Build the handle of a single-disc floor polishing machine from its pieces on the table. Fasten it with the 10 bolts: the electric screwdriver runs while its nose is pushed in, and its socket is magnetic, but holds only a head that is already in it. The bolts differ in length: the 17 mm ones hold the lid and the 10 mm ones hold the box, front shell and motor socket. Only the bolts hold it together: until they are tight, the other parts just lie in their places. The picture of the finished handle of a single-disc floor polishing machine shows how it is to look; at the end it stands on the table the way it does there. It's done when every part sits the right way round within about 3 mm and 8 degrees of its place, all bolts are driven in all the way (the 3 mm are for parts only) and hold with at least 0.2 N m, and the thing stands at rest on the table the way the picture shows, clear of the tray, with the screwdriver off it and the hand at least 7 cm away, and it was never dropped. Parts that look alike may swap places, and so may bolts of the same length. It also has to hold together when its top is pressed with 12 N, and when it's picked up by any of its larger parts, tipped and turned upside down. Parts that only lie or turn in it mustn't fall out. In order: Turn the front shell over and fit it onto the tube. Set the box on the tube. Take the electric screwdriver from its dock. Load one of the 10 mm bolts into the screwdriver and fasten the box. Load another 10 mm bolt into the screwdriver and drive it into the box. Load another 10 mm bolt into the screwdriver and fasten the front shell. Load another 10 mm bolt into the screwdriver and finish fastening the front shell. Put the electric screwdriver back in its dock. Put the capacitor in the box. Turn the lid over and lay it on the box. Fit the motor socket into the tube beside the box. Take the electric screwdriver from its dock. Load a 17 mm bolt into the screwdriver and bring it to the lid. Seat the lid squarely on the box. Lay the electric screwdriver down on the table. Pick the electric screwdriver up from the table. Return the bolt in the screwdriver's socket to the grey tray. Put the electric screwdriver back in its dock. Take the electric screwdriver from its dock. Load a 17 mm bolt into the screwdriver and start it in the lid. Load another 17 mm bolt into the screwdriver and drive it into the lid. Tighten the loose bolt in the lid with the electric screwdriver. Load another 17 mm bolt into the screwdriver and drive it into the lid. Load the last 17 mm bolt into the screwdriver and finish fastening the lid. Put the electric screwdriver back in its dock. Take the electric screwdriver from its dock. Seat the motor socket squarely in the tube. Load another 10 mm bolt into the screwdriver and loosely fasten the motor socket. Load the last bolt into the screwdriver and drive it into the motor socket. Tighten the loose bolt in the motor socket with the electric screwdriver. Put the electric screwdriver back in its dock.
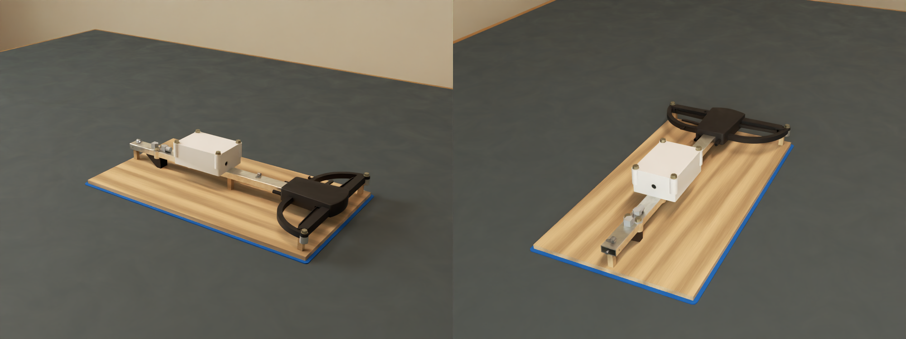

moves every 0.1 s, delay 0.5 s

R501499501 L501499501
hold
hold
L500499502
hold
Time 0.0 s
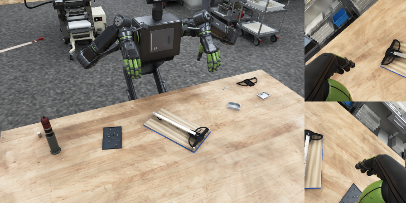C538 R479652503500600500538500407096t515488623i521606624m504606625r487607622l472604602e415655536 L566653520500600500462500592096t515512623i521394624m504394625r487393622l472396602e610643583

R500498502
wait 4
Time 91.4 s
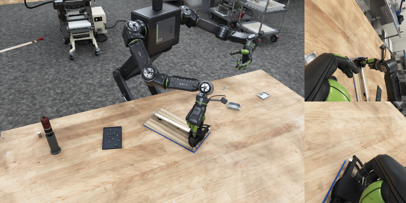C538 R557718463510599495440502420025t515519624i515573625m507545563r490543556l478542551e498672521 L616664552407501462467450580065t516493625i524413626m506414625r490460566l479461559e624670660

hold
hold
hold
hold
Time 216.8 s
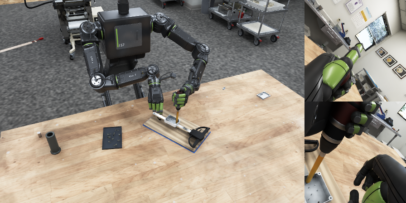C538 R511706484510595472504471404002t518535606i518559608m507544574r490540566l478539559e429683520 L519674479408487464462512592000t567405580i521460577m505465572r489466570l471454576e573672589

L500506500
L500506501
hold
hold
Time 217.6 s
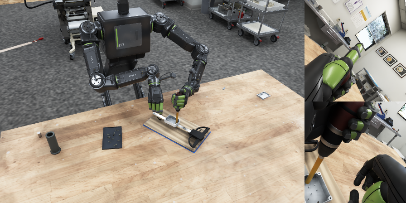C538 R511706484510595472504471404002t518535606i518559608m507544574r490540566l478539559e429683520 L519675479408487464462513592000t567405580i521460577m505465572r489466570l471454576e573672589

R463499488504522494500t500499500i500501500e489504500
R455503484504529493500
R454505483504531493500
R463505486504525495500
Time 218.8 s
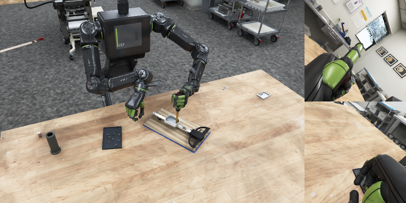C538 R478708472507597476435487425003t518534606i518560608m507544574r490540566l478539559e426694528 L519675479408488464462513592000t567405580i521460577m505465572r489466570l471454576e573672589

R467512488502523497500e507494497 Lr500499496
R478511492501514498500
R490508497500507499500
R497504500e496500498
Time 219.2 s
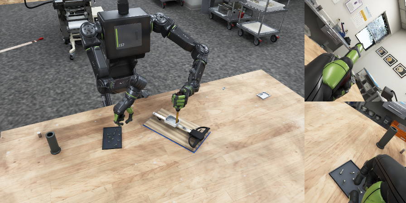C538 R461711466505598479409496458003t518534606i518560608m507544574r490540566l478539559e436699539 L519675479408488464462513592000t567405580i521460577m505465572r489467570l471454576e573672589

hold
hold
hold
R499499500 Lm500499495
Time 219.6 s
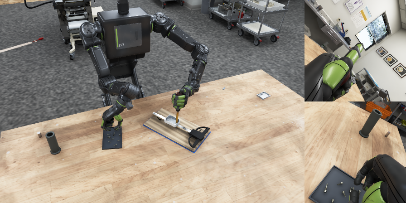C538 R451715462504598480402500481003t518534606i518560608m507544574r490540566l478539559e438697538 L519675479408488464462513592000t568405580i521460577m505465572r489467570l471454576e573672589

hold
hold
hold
hold
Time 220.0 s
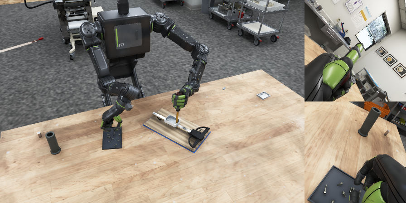C538 R451716463504598480402500481003t518534606i518560608m507544574r490540566l478539559e437697537 L519675479408488464462513592000t568405580i521460577m505465572r489467570l471454576e573672589

Lr500499496
hold
hold
hold
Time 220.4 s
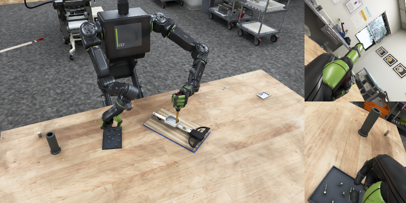C538 R451716462504598480402500481003t518534606i518560608m507544574r490540566l478539559e437698537 L519675479408488464462513592000t568405580i521460577m505465572r489467570l471454576e573672589

hold
hold
hold
hold
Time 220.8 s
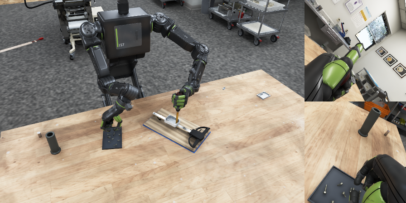C538 R451716462504598480402500481003t518534606i518560608m507544574r490540566l478539559e437698537 L519675479408488464462513592000t568405580i521460577m505465571r489467570l471454576e573672589

hold
hold
hold
hold
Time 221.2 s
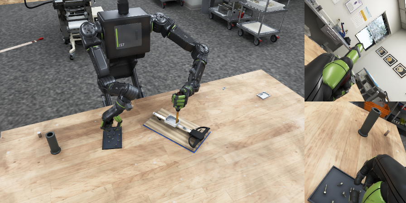C538 R451716462504598480402500481003t518534606i518560608m507544574r490540566l478539559e437697537 L519675479408488464462513592000t568405580i521460577m505465571r489467570l471454576e573672589

hold
hold
hold
hold
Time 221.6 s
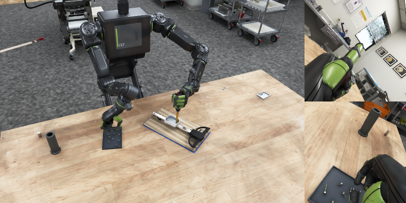C538 R451716462504598480402500481003t518534606i518560608m507544574r490540566l478539559e437697537 L519675479408488464462513592000t568405580i521460577m505465571r489467570l471454576e573672589

hold
hold
hold
hold
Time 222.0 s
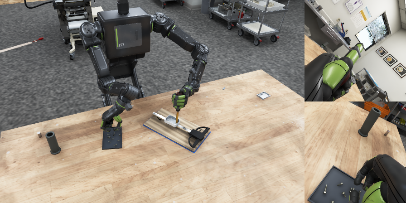C538 R451716462504598480402500481003t518534606i518560608m507544574r490540566l478539559e437697537 L519675479408488464462513592000t568405580i521460577m505465571r489467570l471454576e573672589

hold
hold
hold
Lr500499496
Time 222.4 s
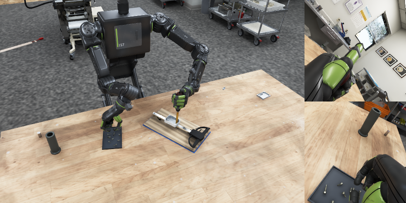C538 R451716462504598480402500481003t518534606i518560608m507544574r490540566l478539559e437697537 L519675479408488464462513592000t568405580i521460577m505465571r489467570l471454576e573672589

hold
hold
hold
hold
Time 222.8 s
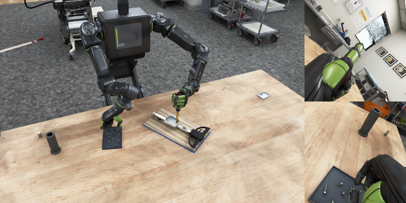C538 R451716462504598480402500481003t518534606i518560608m507544574r490540566l478539559e437697537 L519675479408488464462513592000t568405580i521460577m505465571r489467570l471454576e573672589

hold
Lr500499495
hold
hold
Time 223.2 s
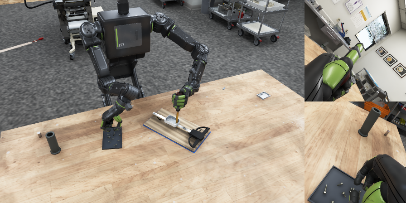C538 R451716462504598480402500481003t518534606i518560608m507544574r490540566l478539559e437697537 L519675479408488464462513592000t568405580i521460577m505465571r489467569l471454576e573672589

hold
hold
hold
hold
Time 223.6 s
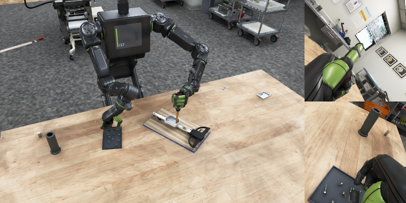C538 R451716462504598480402500481003t518534606i518560608m507544574r490540566l478539559e437698537 L519675479408488464462513592000t568406580i521460577m505465571r489467569l471454576e573672589

L499504501
L500500501i501500496
L500498501
hold
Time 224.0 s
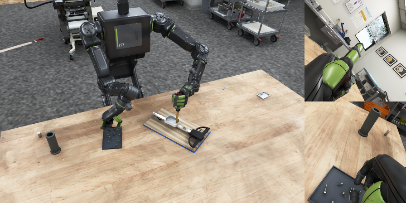C538 R451716462504598480402500481003t518534606i518560608m507544574r490540566l478539559e437698537 L519675479408488464462513592000t568406580i521460577m505465571r489467569l471454576e573672589

hold
L499501501
hold
L499502501
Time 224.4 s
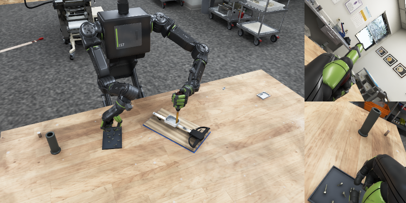C538 R451716462504598480402500481003t518534606i518560608m507544574r490540566l478539559e437698537 L519674479408488464462513592000t568405580i522460576m505465571r489467569l471454576e573671589

L499504501
L499507501
L499507501
L499506501
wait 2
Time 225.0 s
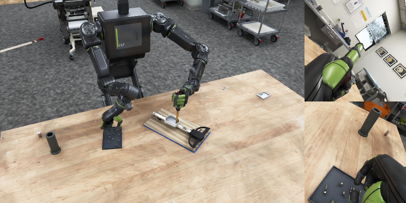C538 R451716462504598480402500481003t518534606i518560608m507544574r490540566l478539559e437698537 L519674479408487464462513592000t568406580i522460576m505465571r489467569l471454576e573672589

hold
hold
hold
hold
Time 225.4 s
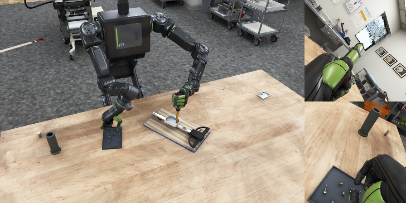C538 R451716462504598480402500481003t518534606i518560608m507544574r490540566l478539559e437698537 L519675479408488464462513592000t568406580i522460576m505465571r489467569l471454576e573672589

hold
hold
L500505501
hold
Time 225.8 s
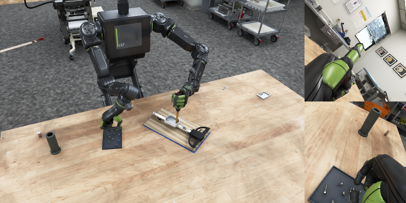C538 R451716462504598480402500481003t518534606i518560608m507544574r490540566l478539559e437698537 L519675479408488464462513592000t568406580i522460576m505465571r489467569l471454576e573672589

hold
hold
hold
hold
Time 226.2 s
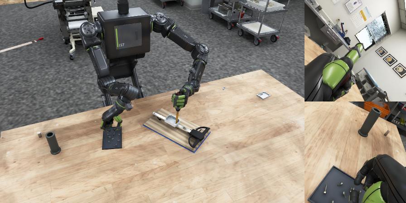C538 R451716462504598480402500481003t518534606i518560608m507544574r490540566l478539559e437698537 L519675479408487464463513592000t568406580i522460576m505465571r489467569l471454576e573672589

hold
hold
hold
hold
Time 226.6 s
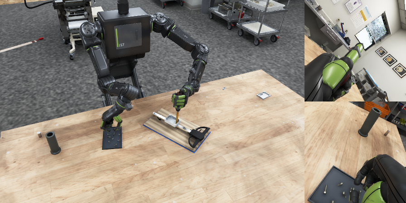C538 R451716462504598480402500481003t518534606i518560608m507544574r490540566l478539559e437698537 L519675479408487464463513592000t568406580i522460576m505465571r489467569l471454576e573672589

hold
hold
hold
hold
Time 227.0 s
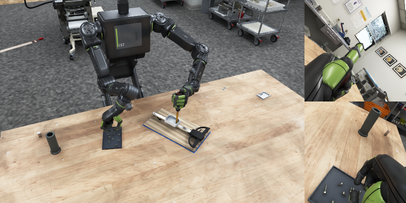C538 R451716462504598480402500481003t518534606i518560608m507544574r490540566l478539559e437698537 L519675479408487464463513592000t568406580i522460576m505465571r489467569l471454576e573672589

hold
hold
hold
hold
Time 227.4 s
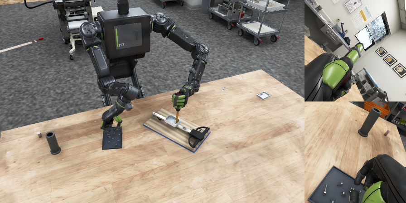C538 R451716462504598480402500481003t518534606i518560608m507544574r490540566l478539559e437698537 L519675479408487464463513592000t568406580i522460576m505465571r489467569l471454576e573672589

hold
hold
Li500501496m500499495
hold
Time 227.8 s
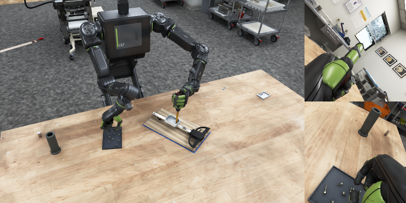C538 R451716462504598480402500481003t518534606i518560608m507544574r490540566l478539559e437698537 L519675479408487464463513592000t568406580i522460576m505465571r489467569l471454576e573672589

hold
hold
hold
hold
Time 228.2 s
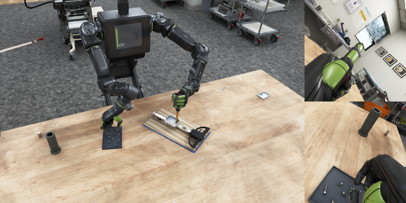C538 R451716462504598480402500481003t518534606i518560608m507544574r490540566l478539559e437698537 L519675479408487464463513592000t568406580i522460576m505466571r489468569l471454576e573672589

hold
hold
hold
hold
